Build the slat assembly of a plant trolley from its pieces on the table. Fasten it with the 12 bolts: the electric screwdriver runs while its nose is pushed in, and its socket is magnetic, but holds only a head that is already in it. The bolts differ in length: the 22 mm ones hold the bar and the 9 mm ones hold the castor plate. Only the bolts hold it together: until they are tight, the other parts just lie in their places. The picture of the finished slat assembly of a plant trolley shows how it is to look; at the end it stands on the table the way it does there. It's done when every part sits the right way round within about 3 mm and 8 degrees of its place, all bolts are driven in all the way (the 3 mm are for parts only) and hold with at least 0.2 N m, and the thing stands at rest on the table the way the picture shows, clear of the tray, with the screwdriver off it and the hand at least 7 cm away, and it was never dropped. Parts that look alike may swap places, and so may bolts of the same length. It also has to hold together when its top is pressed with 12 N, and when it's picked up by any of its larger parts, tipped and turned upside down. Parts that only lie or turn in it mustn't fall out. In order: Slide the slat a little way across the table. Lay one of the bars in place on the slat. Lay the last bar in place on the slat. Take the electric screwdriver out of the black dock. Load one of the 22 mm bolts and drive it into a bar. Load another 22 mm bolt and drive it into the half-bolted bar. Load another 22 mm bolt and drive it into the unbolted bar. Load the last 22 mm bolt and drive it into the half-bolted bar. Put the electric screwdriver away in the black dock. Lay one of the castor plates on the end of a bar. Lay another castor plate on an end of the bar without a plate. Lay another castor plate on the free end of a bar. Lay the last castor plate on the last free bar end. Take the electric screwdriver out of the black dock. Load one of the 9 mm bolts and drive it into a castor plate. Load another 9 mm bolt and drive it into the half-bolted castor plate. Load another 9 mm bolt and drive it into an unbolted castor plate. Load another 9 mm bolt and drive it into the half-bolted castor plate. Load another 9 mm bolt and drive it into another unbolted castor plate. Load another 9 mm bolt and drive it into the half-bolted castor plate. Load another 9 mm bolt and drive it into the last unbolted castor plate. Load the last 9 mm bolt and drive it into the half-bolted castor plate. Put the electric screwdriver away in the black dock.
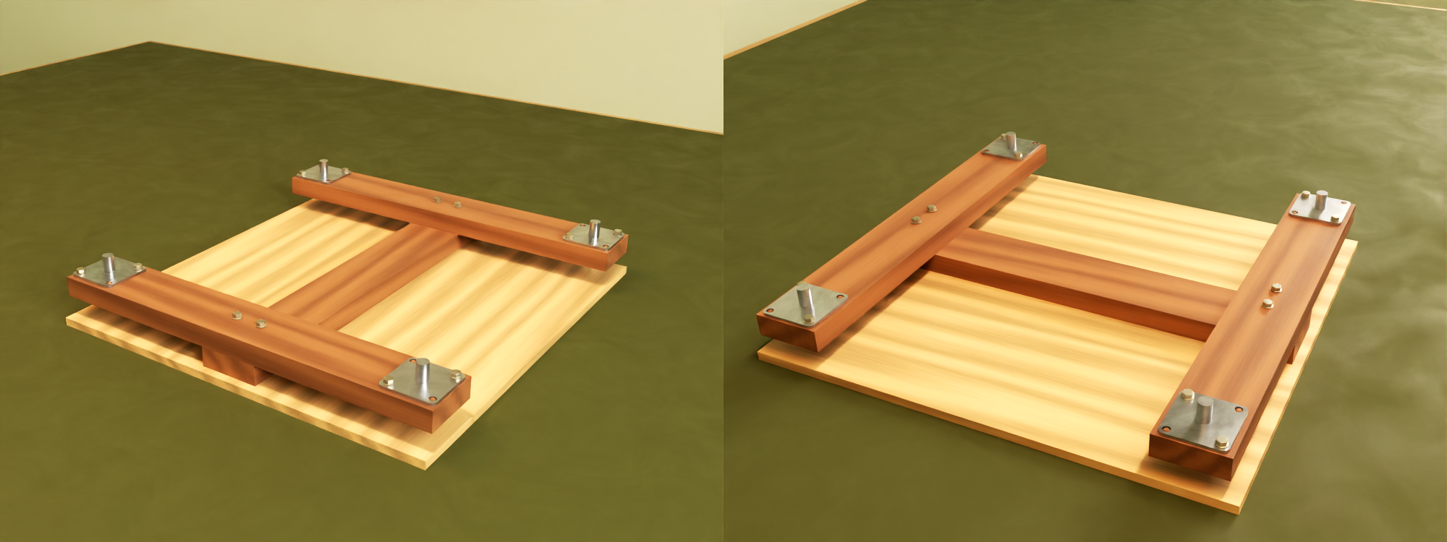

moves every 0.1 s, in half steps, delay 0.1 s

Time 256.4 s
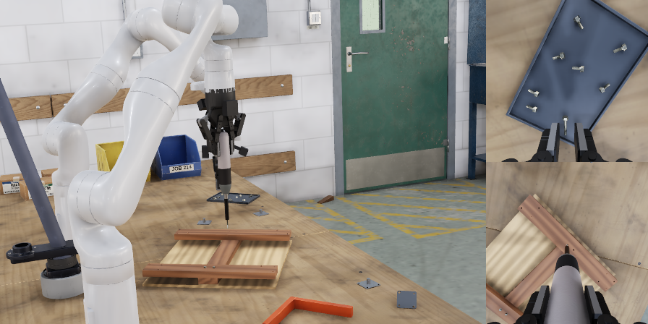C511 R484575676499600500583501556032e475489598 L476629792497600499508499400014e432497755

hold
hold
L501498498500500500500
hold
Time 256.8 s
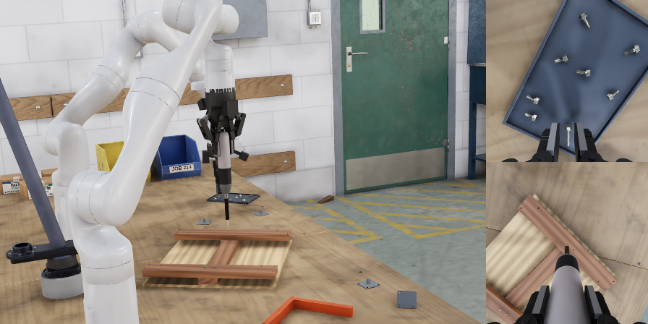C511 R484575676499600500583501556032e475490598 L476631792497600499507500400014e433498756

hold
hold
hold
hold
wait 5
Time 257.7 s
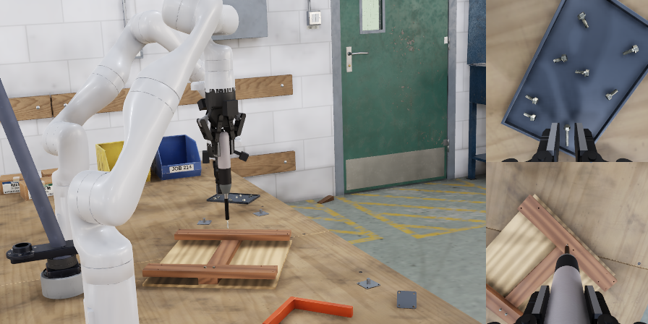C511 R484575676499600500583501556032e475490598 L476631792497600499507500400014e433498756

hold
hold
hold
hold
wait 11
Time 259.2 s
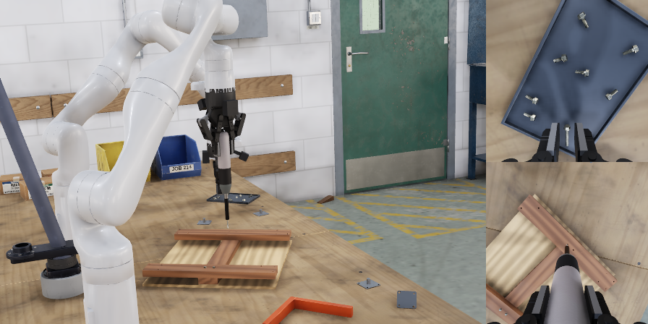C511 R484575676499600500583501556032e475490598 L476631792497600499507500400014e433498756

hold
hold
hold
hold
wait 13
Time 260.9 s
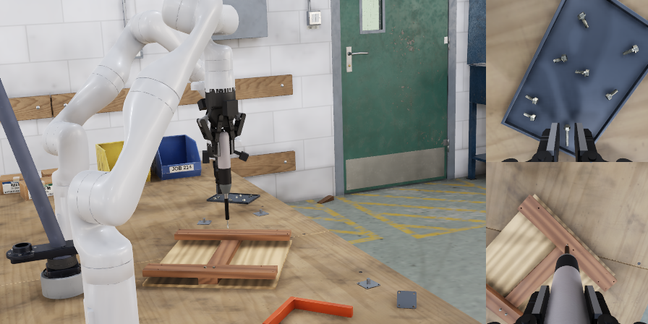C511 R484575676499600500583501556032e475490598 L476631792497600499507500400014e433498756

hold
hold
hold
hold
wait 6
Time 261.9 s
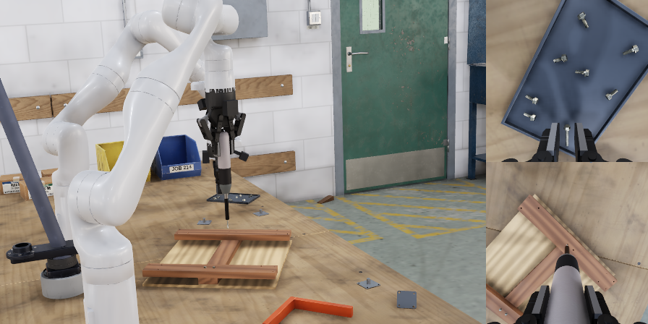C511 R484575676499600500583501556032e475490598 L476631792497600499507500400014e433498756

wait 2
R500500500 L500502500
R502504501 L504506500500502500500
R503510499 L506510500500504500500
R503510499 L506512500
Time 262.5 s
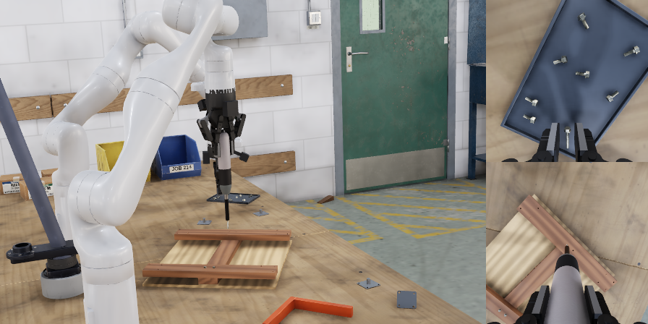C511 R485576676499600501583501556032e475490598 L477632792497600499506500400014e434499756

R500506500 L503512499
R500502500 L501512498
R500504500 L500508500
hold
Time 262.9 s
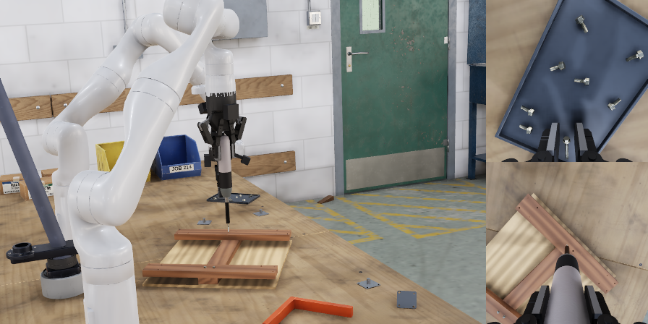C511 R485578676499600500583501556032e476490598 L478634792497600499506500400014e435500757

R500502500 L500502500500500500493
hold
R500500500
hold
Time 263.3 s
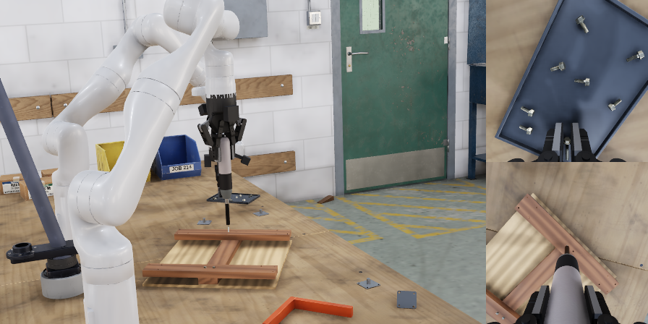C511 R485579676499600500583501556032e476490598 L478634792497600500506500400007e435500757

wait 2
L499502502500504500500
L501500503500516500500
L505498504500528500500
L508498506500534500500
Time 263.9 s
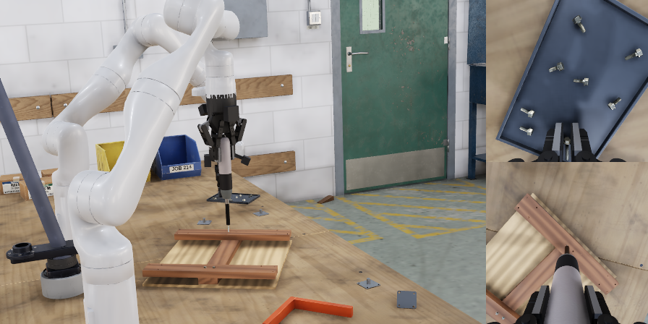C511 R485579676499600500583501556032e476490598 L478634792497600500500500400007e434500757

L508498506500532500500
L503500503500518500500
L499502502500506500508
hold
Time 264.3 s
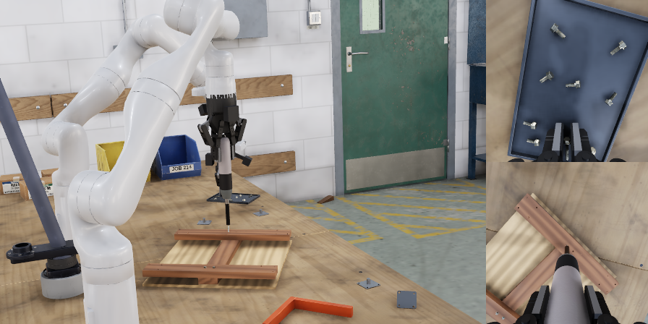C511 R485579676499600500583501556032e476490598 L479634793497600501480500402007e433501759

hold
hold
hold
hold
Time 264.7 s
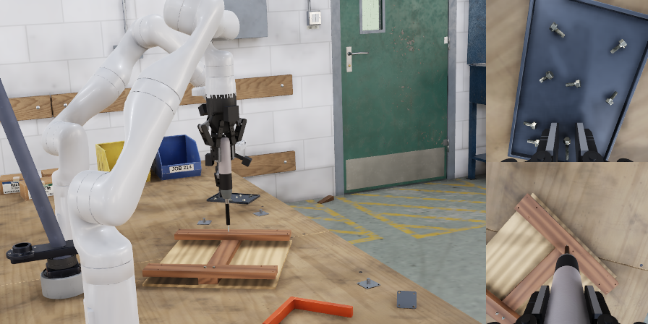C511 R485579676499600500583501556032e476490598 L479634793497600500479500402015e433501759

L498498499
L491492501501500507500
L483484504505500515500
L481482505505500519500
L481486505503500519500
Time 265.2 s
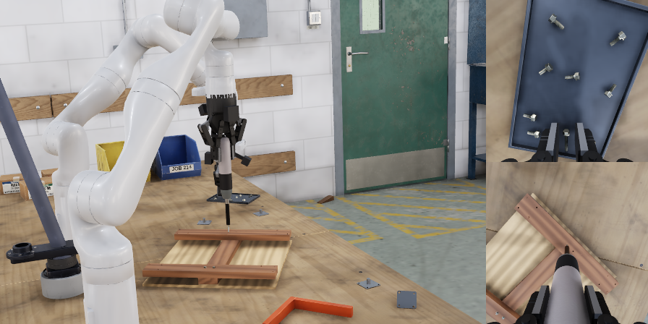C511 R485579676499600500583501556032e476490598 L477633793491600502479500402015e435501757

hold
L497500501
hold
hold
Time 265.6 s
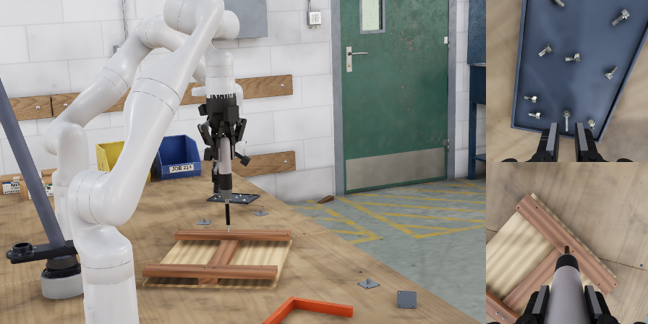C511 R485579676499600500583501556032e476490598 L475631794483599503479500402015e438502755

hold
hold
hold
hold
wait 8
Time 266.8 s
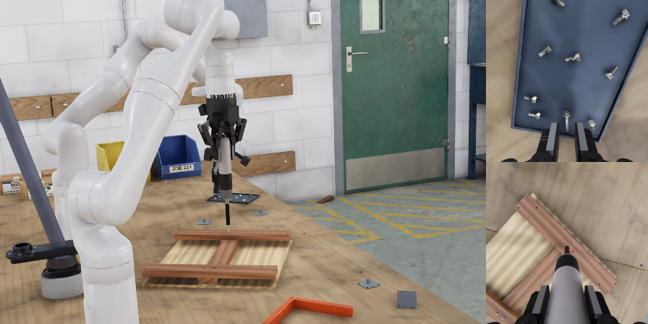C511 R485579676499600500583501556032e476490598 L475631794483599503479500402015e438502755

hold
hold
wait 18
R500500500 L498502499500500500496
R500504500 L497506501
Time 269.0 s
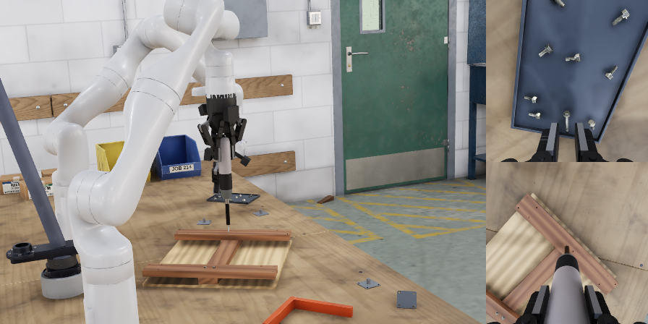C511 R485579676499600500583501556032e476490598 L475631794483599503479500402015e438502755

R500508500 L497510501
R500510500 L497512501
R500508500 L498512499
R500506500 L500510500
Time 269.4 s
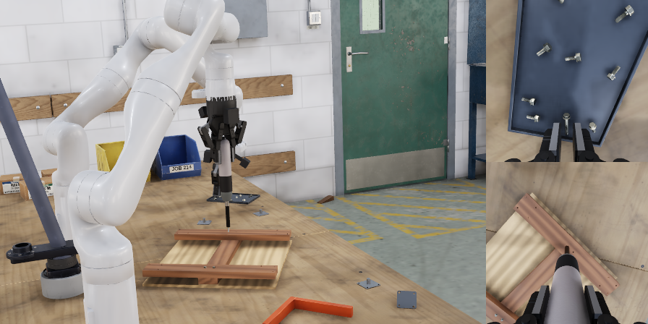C511 R485581677499600500583501556032e476491598 L474633794483599503479500402011e439503756

R501506498 L500506500
R501508498
R501508498 L500502500500500500490
R499514497
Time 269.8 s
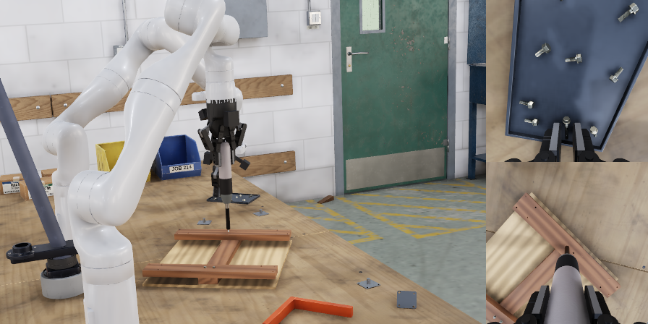C511 R485582676499600501583501556032e476490598 L474634794483599503479500402011e439503756

R499514497
R499512497
hold
hold
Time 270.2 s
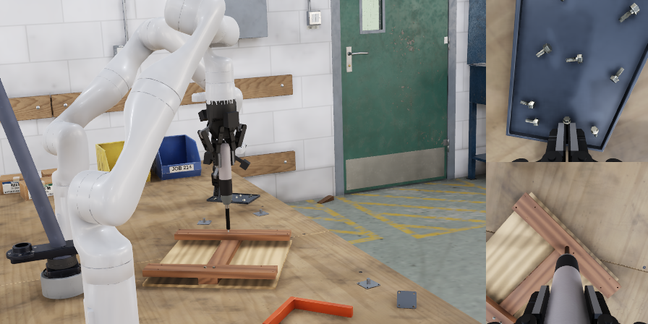C511 R485582676499600501583500556032e476490598 L474634794483599503479500402002e439503756

L498490499
R501512498 L499470497
L500448485496506498500
L500438459487514495500
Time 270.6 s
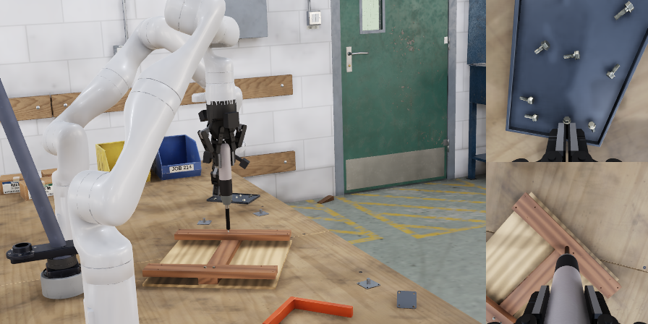C511 R485582676499600501583500556032e476490598 L474630794484599503479500402002e436500754

L493450432480518492500
L494466415475524487500
L493482402471528486500
R498512499 L492486399469528485500
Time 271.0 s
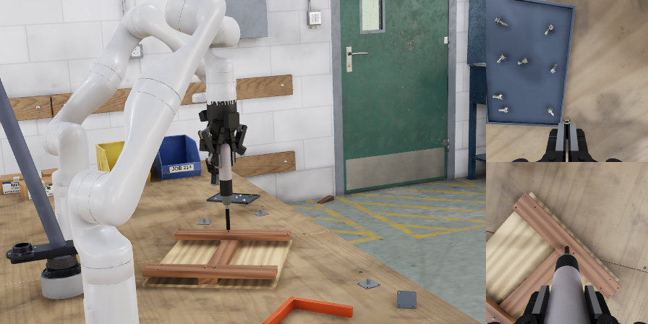C511 R485583676499600501583501556032e477490598 L473621781489599493466489407002e428493753

L493484402470526483500
L493484402469526481500
L493484402472526478500
R501512498 L491486401472526478500
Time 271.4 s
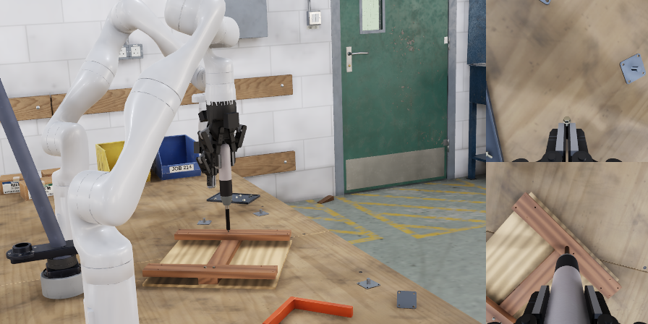C511 R485583676499600501583500556032e476490598 L471617759498596473445477420002e418489756

L494484400473526476500
L492484399473526476500
L492484399474524474500
L491484401475524472500
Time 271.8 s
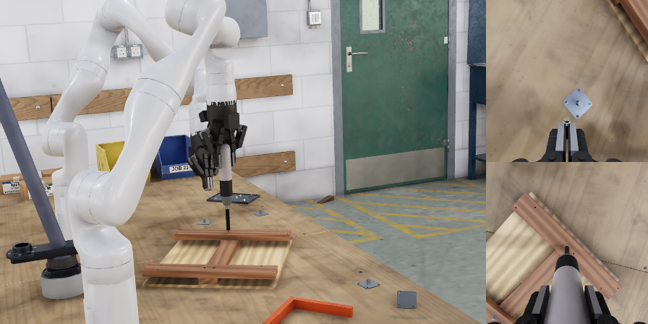C511 R485583676499600501583501556032e477491598 L470613738507589455426474437002e408488760

R499512497 L494488404476522473500
L499498409479518476500
L503508424485512483500
L506516444493504491500
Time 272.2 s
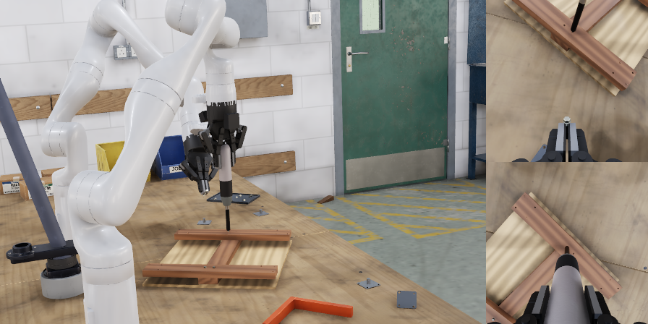C511 R485583676499600501583500556032e477490598 L468611715514578439412481456002e402494768

L507516468497500497500
L503508486
hold
R498512499
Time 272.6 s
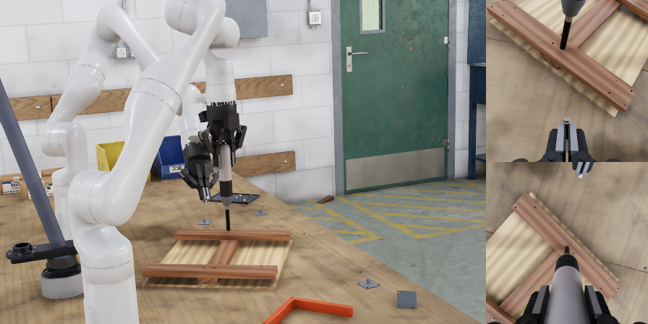C511 R485583676499600501583500556032e477490598 L469614709516576437411483457002e403495770

hold
R499512497
hold
R501512498
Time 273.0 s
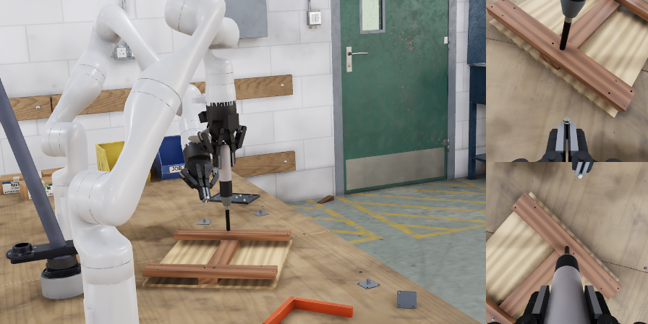C511 R485583676499600501583500556032e476490598 L469614709516576437412483457002e403495770

hold
hold
R499512497
hold
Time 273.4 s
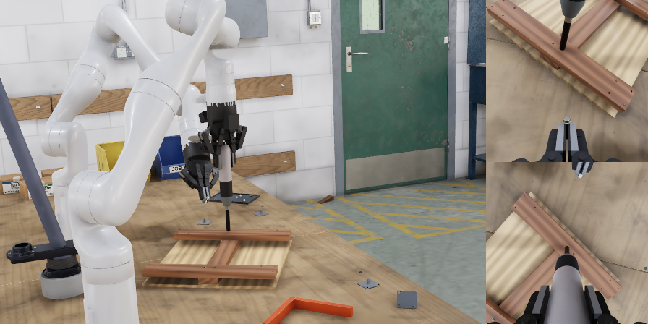C511 R485583676499600501583501556032e477491598 L469614709516576437412483457002e403495770

hold
hold
hold
hold
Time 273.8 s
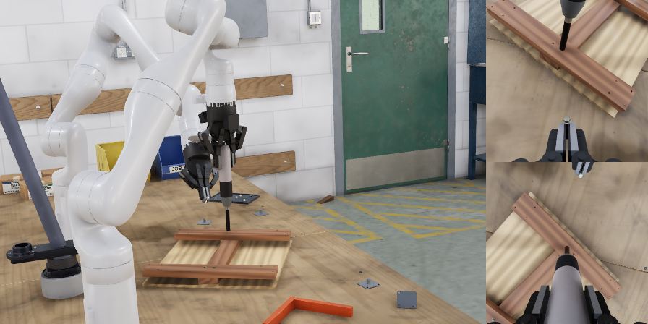C511 R485583676499600501583500556032e477490598 L469614709516576437412483457002e403495770

R501512498
hold
hold
R499512497
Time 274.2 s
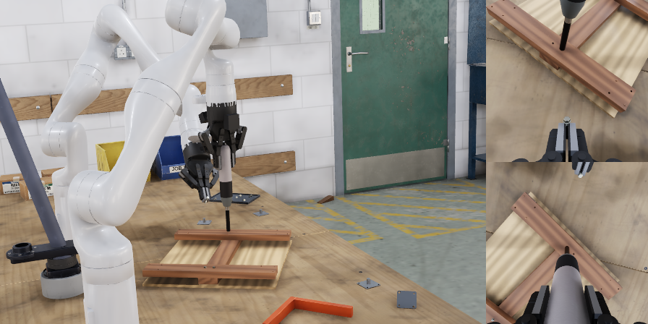C511 R485584676499600501583501556032e477491598 L469614709516576437412483457002e403495770

hold
R499512497
R501512498
hold
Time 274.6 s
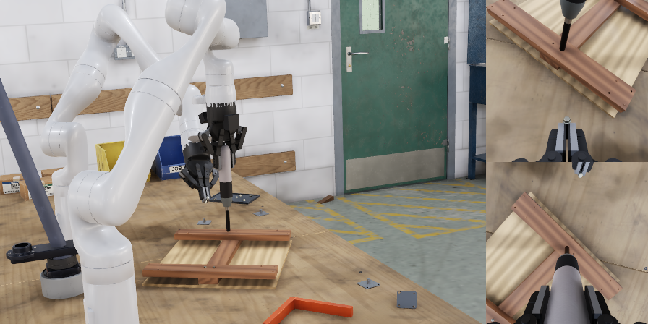C511 R485584676499600501583500556032e477491598 L469614709516576437412483457002e403495770

hold
hold
hold
hold
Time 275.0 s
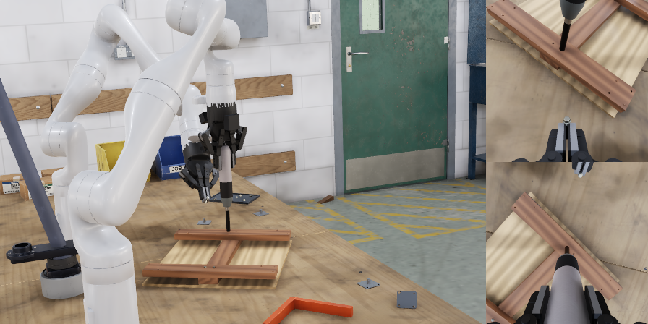C511 R485584676499600501583501556032e477491598 L469614709516576437412483457002e403495770

hold
hold
hold
hold
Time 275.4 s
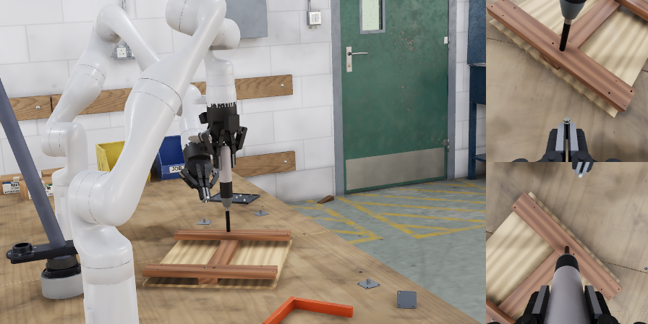C511 R485584676499600501583501556032e477491598 L469614709516576437412483457002e403495770

hold
hold
hold
hold
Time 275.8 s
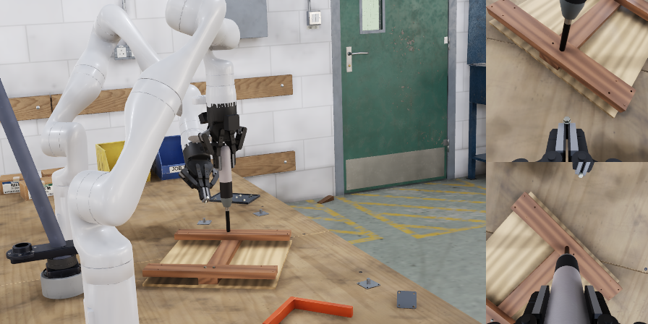C511 R485584676499600501583500556032e477491598 L469614709516576437412483457002e403495770

hold
hold
hold
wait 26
R500504500
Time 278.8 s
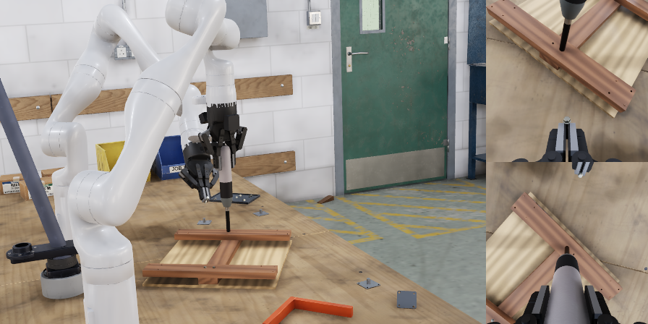C511 R485584676499600501583500556032e477491598 L469614709516576437412483457002e403495770

R500498500
R500498500500494500500
R500496500500488500500
hold
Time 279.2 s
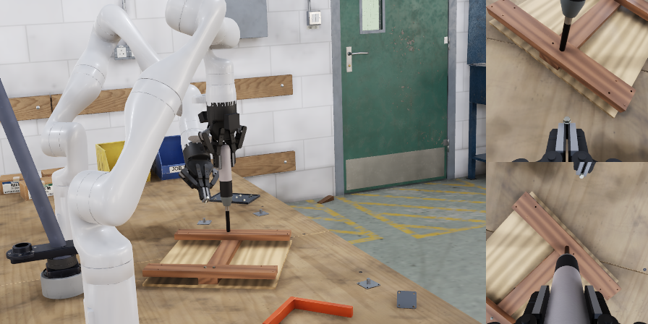C511 R485583676498600501580501560032e477491598 L469614709516576437412483457002e403495770

R500494500500496500500
R500492500
R500488500
R499484502
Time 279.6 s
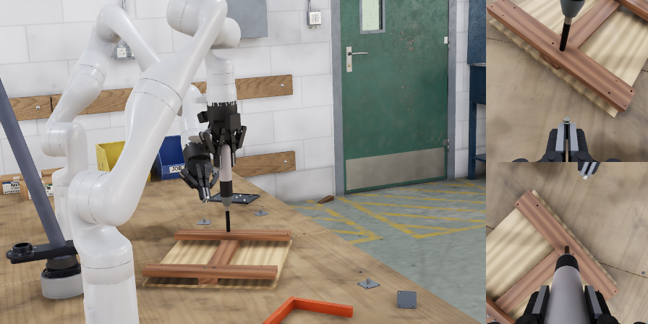C511 R485583676498600501579501561032e477491598 L469614709516576437412483457002e403495770

R499478502
R498470499502502501500
R498460499506508500500
R498460499515518506500
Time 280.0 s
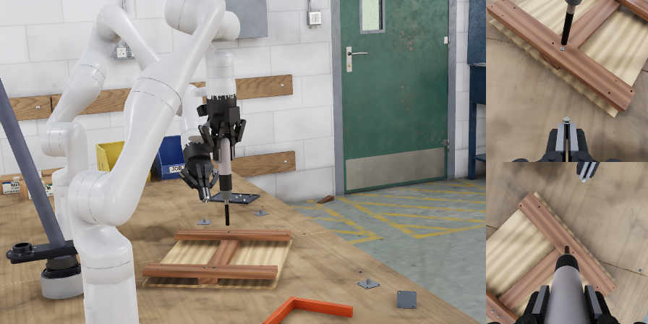C511 R485578676498600502580500560032e476490598 L469614709516576437412483457002e403495770

R494468498523526512500
R498476495527532513500
R493480495528532516500
R493484495527532518500
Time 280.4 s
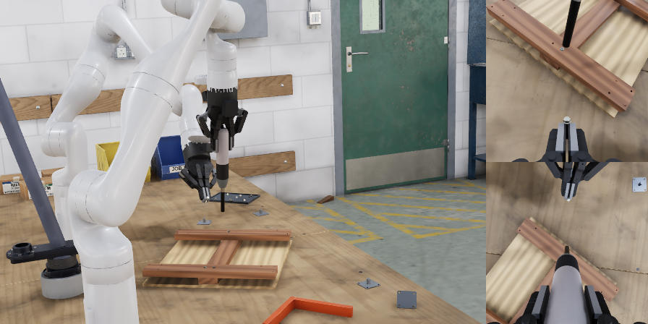C511 R483572676492597522592499540032e476480581 L469614709516576437412483457002e403495770

R495482496527532520500
R495480496526530521500
R493484495525530523500
R494490500524528525500
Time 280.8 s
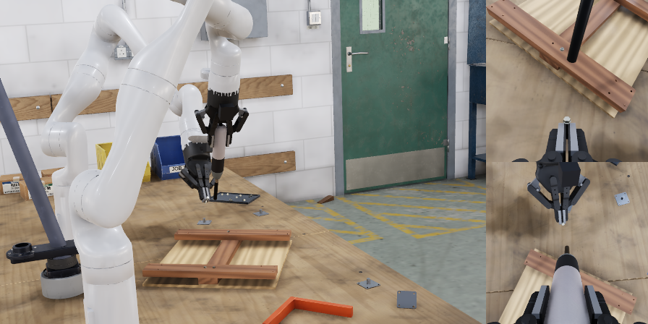C511 R482569675486590541598506521032e476476570 L469614709516576437412483457002e403495770

R491500505521524524500
R493514512514516514500
R492524518506506507500
R493524517503502503500
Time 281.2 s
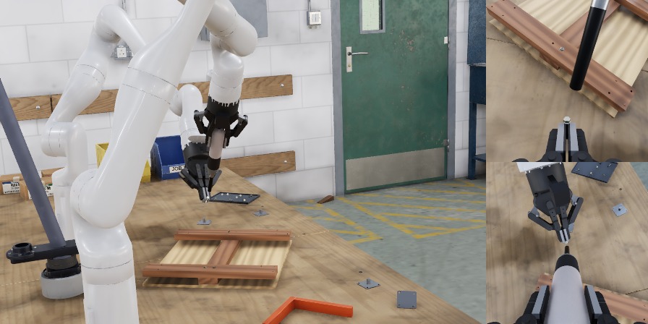C511 R481571677481582554598517508032e479475563 L469614709516576437412483457002e403495770

R495518513
R497510507
R498504506
hold
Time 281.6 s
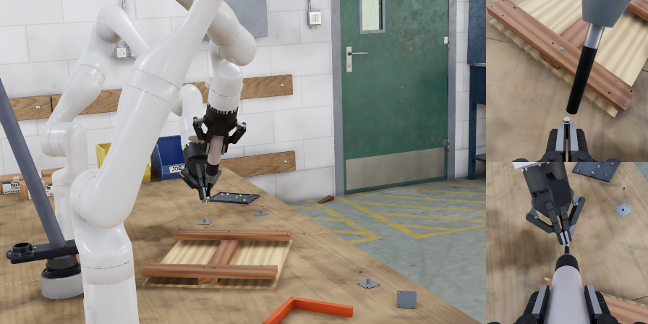C511 R480574679481581555598518507032e480476566 L469614709516576437412483457002e403495770

R499500502
hold
R500498500
hold
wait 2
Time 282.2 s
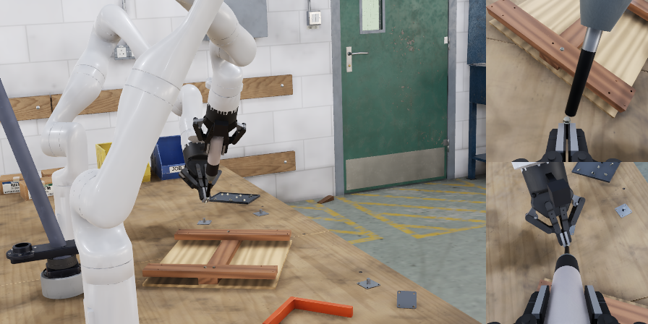C511 R480574679481581555598518507032e480476566 L469614709516576437412483457002e403495770

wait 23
L501498498
L502496496
L502494494
L502494496
L501496498
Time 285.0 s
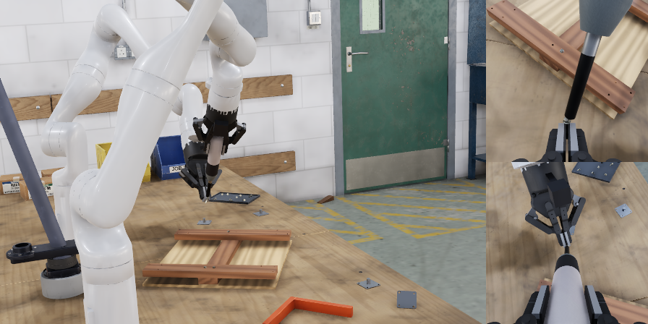C511 R480574679481581555598518507032e480476566 L469613708516576437412483457002e404495769

L499496497
L499498497501500498500
L497498497500502496500
L498498499500506494500
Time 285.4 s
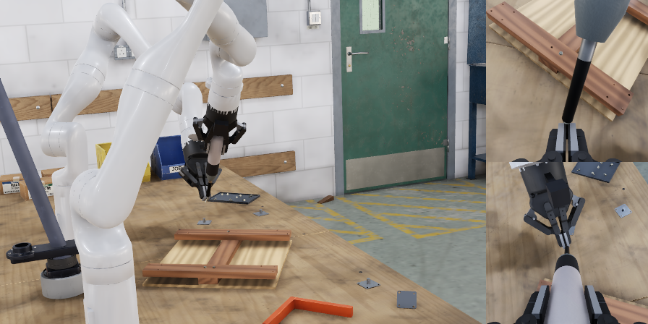C511 R480574679481581555598518507032e480476566 L469612708516576438411484457002e403494769

L498498499502508490500
L501498498505510487500
L502500501506510485500
L504500502503510486500
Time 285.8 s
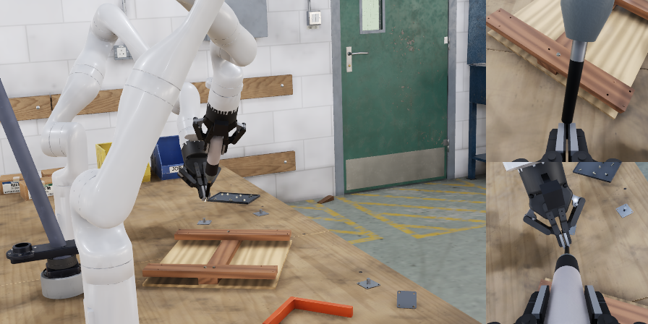C511 R480574679480581555598518508032e481477566 L469612707518577439408492462002e400494770

L504500502503508488500
R500498500502496496500 L502498501503506493500
R500498500504488491500
R500498500505482487500
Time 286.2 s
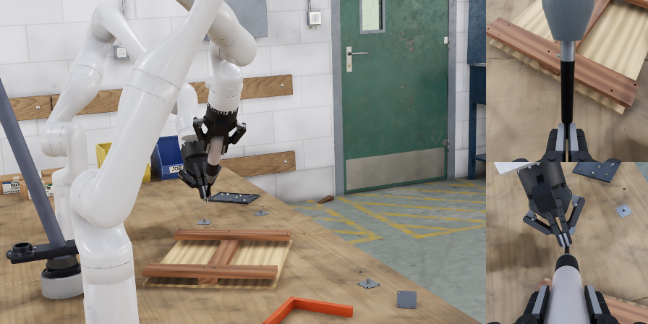C511 R480574679481581555598517509032e480476566 L469612708521577439406499467002e399495771

R500500500505480487500 L501500498
R502500501502490494500
R500498500498506506500
R500498500499512508500 L500498500
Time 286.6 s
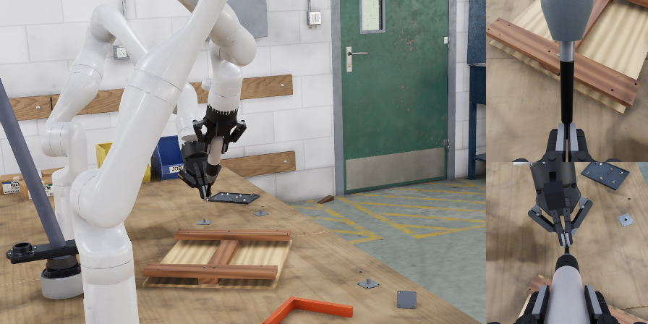C511 R480574679481582555598510520032e482477565 L470612708521577440406500467002e399495771

R498498499500508504500
hold
hold
hold
